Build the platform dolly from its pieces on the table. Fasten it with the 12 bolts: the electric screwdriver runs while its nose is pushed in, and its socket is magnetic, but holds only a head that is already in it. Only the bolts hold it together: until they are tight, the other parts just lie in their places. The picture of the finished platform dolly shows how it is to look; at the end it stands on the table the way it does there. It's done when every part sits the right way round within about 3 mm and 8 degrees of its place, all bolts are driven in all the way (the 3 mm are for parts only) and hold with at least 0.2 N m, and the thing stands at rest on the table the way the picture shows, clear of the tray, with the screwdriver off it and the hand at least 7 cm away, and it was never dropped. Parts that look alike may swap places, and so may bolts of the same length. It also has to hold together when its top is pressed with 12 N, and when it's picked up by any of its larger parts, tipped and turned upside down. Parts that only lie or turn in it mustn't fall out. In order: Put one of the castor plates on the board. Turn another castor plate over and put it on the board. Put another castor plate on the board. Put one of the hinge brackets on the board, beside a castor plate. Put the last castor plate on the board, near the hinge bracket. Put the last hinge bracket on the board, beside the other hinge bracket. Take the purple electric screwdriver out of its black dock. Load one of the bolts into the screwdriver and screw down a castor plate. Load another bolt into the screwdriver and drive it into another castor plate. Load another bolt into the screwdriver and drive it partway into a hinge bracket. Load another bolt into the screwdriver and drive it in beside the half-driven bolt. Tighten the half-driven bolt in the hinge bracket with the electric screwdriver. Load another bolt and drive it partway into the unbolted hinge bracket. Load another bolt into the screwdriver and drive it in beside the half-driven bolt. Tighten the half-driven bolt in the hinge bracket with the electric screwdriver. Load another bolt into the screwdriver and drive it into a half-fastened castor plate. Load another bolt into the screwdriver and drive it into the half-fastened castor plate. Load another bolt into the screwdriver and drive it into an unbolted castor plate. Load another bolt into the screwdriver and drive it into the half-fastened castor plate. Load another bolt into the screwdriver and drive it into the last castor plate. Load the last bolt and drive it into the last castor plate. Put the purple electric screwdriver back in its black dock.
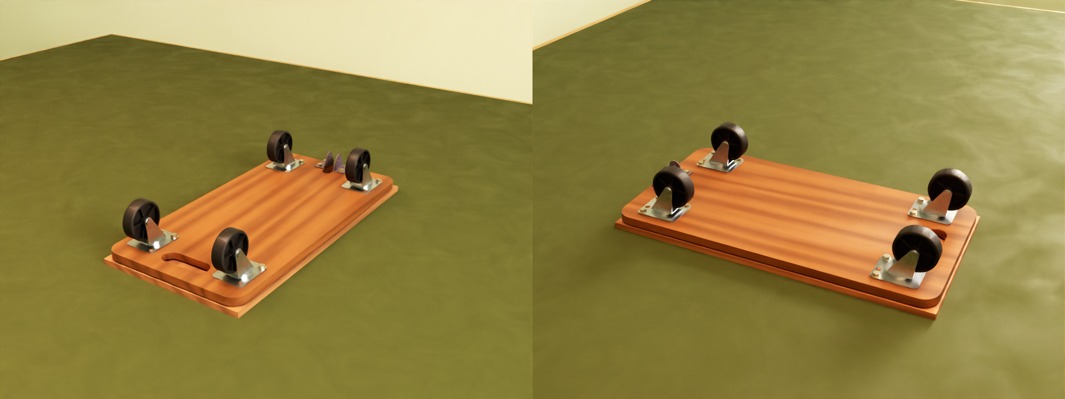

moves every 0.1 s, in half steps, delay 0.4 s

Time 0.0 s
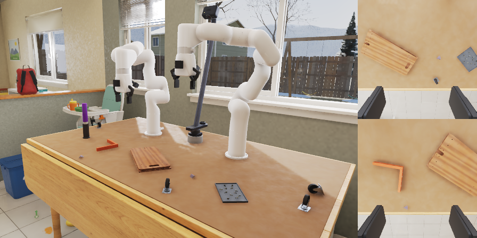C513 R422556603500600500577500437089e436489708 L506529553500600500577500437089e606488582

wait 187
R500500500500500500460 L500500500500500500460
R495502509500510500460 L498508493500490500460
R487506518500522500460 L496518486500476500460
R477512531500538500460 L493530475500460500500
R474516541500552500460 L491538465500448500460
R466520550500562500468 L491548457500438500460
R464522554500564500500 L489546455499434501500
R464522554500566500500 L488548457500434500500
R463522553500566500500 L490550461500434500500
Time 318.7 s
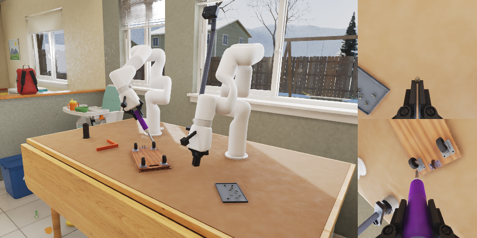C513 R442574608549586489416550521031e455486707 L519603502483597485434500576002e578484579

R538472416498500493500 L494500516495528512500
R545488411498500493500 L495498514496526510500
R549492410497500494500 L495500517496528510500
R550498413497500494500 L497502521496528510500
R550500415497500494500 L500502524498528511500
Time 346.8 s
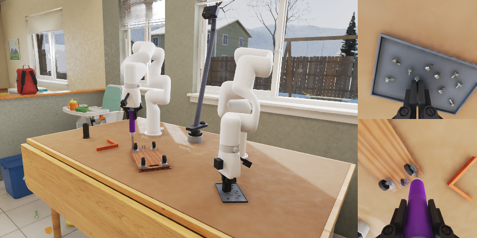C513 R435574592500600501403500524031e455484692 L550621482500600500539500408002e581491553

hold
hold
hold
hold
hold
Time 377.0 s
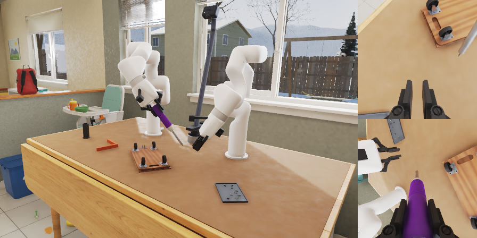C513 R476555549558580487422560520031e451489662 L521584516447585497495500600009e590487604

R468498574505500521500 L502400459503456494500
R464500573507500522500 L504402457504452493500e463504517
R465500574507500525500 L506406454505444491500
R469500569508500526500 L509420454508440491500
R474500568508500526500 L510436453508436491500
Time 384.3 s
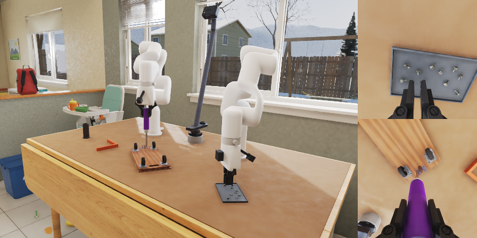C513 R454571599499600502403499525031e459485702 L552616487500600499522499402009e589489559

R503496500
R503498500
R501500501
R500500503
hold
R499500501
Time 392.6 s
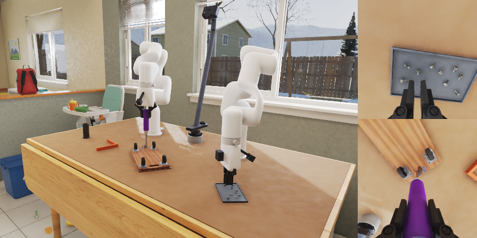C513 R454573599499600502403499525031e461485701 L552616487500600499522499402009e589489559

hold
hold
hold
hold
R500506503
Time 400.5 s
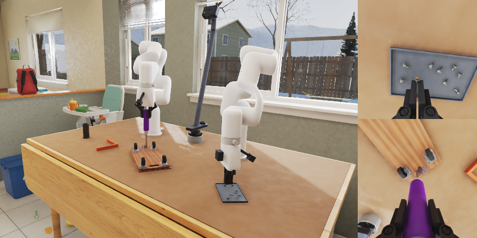C513 R455573596498600508403496525031e459484694 L552613486501600500517500401002e587488561

R513512453522500506500 L471472496498556490500
R513514455522500506500 L470474497498558490500
R512516457522500506500 L471474496498558490500
R512516460522500506500 L473478497497558492500
R513512471519498506500 L473484500495556493500
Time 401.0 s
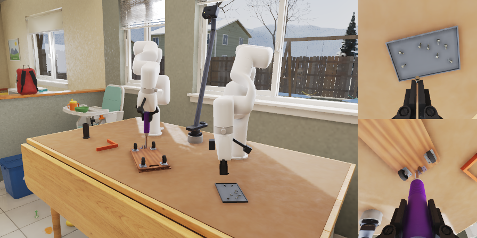C513 R458575584491594532404483523031e453488666 L545603485508600497474499403002e583487566

R508500485516500503500 L476488503494556492500
R503486497510500504500 L478490504493554493500
R500474497 L479494508491556495500
R501468499 L481496509491556495500e456498552
R500454494 L479500514491556498500
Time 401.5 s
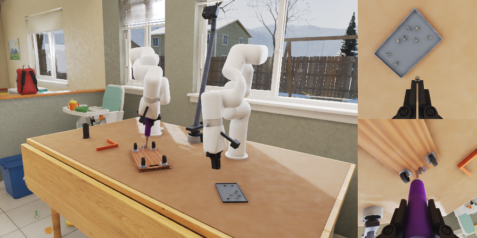C513 R460578575486586550405474518031e452499645 L537598485512598487427500431002e578485571

R502440489500502497500 L482500516491556498500
R510432482497502494500 L484500518490558499500
R513440477491504489500 L482500516489558501500
R520462466484508482500 L485502519490556499500
R519484458478510477500 L480498522490558502500
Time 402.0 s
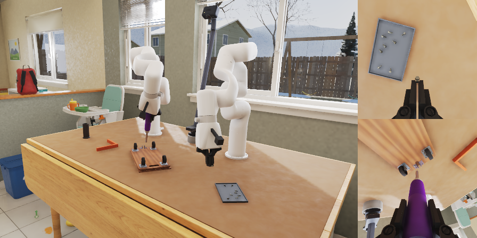C513 R461567574486585550405474518031e452500644 L532597488506597475402500478002e569485583

R522496458476510476500 L481500524492556503500
R524496459475510474500 L486502525492556503500
R522494455475508472500 L484502529490558505500
R519498455476508473500 L484504529490558505500
R521500457476506473500 L485506532492558506500
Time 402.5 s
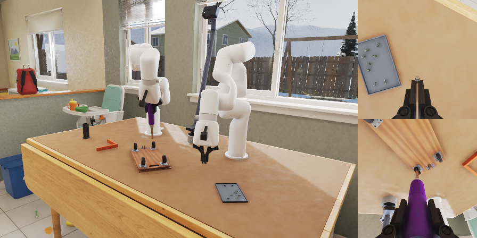C513 R466559565504593536404493527031e450498646 L527597494489594467405500531002e571485590

R521498457475506472500 L486508536493558507500
R518498457475506472500 L489510539495558509500
R519500458475504472500 L491512540495558509500
R524506459476502470500 L494516546495558509500
R524512459477502471500 L494520548498558509500
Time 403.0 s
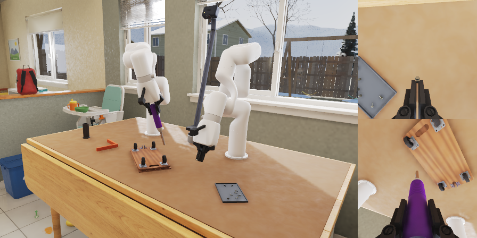C513 R472559553530595513408524531031e447495651 L523598502467590471435500576002e580484590

R521518459476500473500 L495522550498558509500
R518520465479500476500 L495522550499556510500
R513514474485500481500 L497522551500556508500
R508506480491500489500 L497516545500550508500
R508500485495500493500 L492502536502538507500
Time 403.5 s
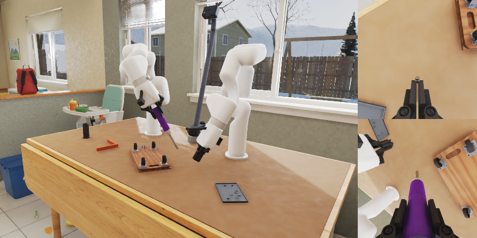C513 R477561542553584493419553524031e444495652 L521602514449586491483501599002e585484589

R506496487 L487490526502526504500
R505494488 L485482513501512501500e499500513
R505492491499500499500 L486482509
R504496496 L492488503
hold
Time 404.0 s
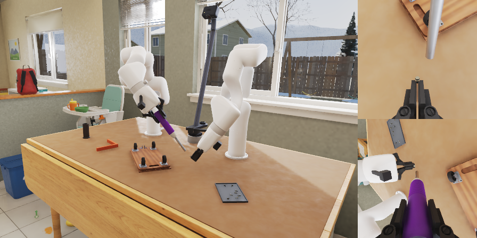C513 R480563536561578487425563520031e442497650 L519605525444582512523501597002e585484587

L500498500
hold
hold
hold
hold
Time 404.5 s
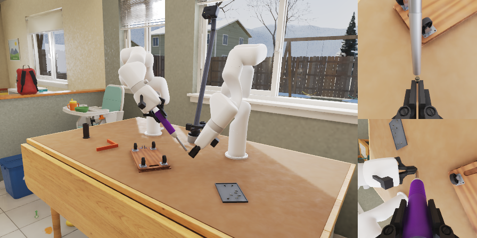C513 R481562535561578486425563519031e442497649 L517602527445582514524500597002e585484590

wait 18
L497498500
L496492502
L493488502
L493492502
L493494502
L493494499
L494494497
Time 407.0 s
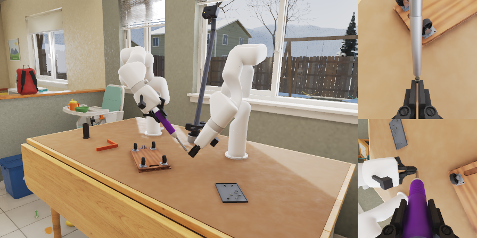C513 R481562535561578486425563519031e442497649 L517601527444582514524500597002e586484591

hold
hold
hold
hold
hold
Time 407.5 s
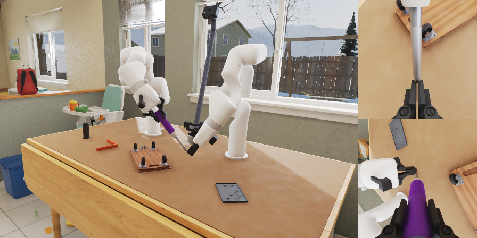C513 R480562535561578486425563519031e442497649 L515600527445582514524500597002e586484591

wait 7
L497498500
L496500499
L496502499
R504502501499498499500 L496500499
R504502501492490500500 L499498499
R504500501485480502500 L500494500
R504500501472464504500
R503500500459448509500 L500496500
R503500500450436511500
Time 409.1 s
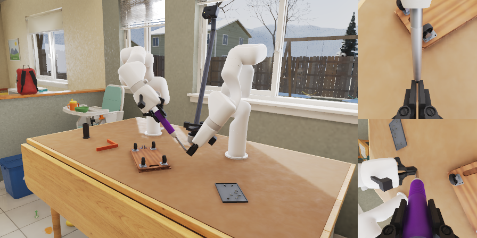C513 R480562535561578486424563517031e442497649 L515600527445582514524500597002e585484590

R501498501444430511500
R500500503445432513500
R501500501452438511500
R501498501462452509500
R499500501475468504500
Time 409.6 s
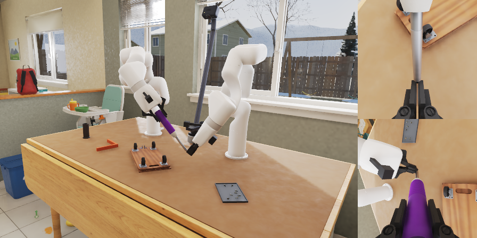C513 R481562535561578485424552462031e440497650 L515599527445582514524500597002e586484591

R499498501487484502500
R500498500497494500500
hold
hold
hold
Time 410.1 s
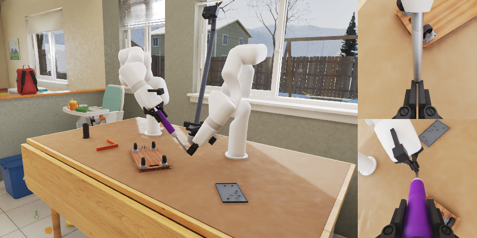C513 R481562535561578484448524418031e439497650 L515599527445582514524500597002e586484591

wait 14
L500502500500500500506
hold
L500500500
R499498499500500500500
L500500500
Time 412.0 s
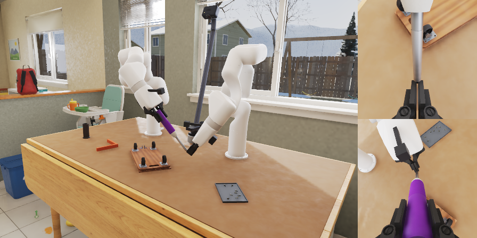C513 R481562535561578485449524417031e439497650 L515600527444582514524500597003e586484591

L507510498
L518522495
R496494502500506503500 L531530490499504499503
R494488503502516507500 L540532482498508496500
R492480503505526513500 L544516472498520490497
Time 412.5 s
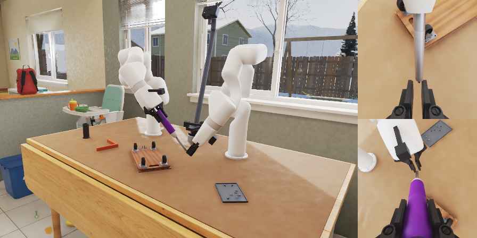C513 R481562535561578485449524417031e439497650 L515600526444582514524500597012e585484590

R486478506509536517500 L546494458494532483500
R480472507512544519500 L543482450489540479500
R481472509514546521500 L543488453489542476500
R481474518515546522500 L541490448488544478500
R477476525517546520500 L541494448486546479500
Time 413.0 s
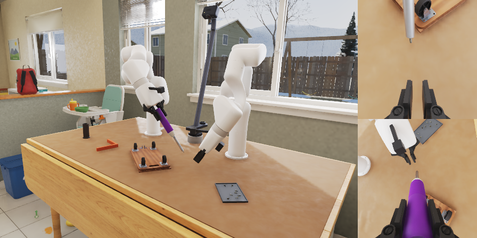C513 R479559536550584478433522430031e443493655 L526605520453586519538501592009e582484584

R473482535518546519500 L541498448483544480500
R472488545519544517500 L540498447482544481500
R473492559522544515500 L540502447481544483500
R467492572523544513500 L540508447478544485500
R466496585520538510500 L540516447478544488500
